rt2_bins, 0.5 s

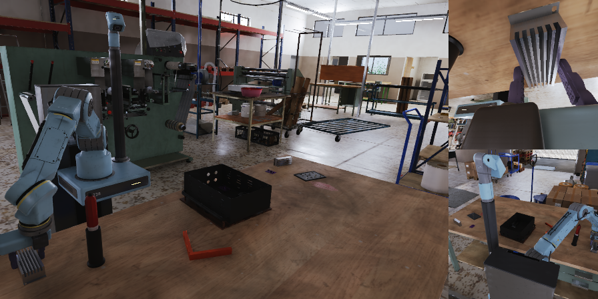R 554 -347 73, -21 0 -98, -3 -100 0, 46. Base. Camera 1324 -483 559, -66 70 -28, 72 70 4

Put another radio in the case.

0 129 129 210 128 128 128 110 128 128 128
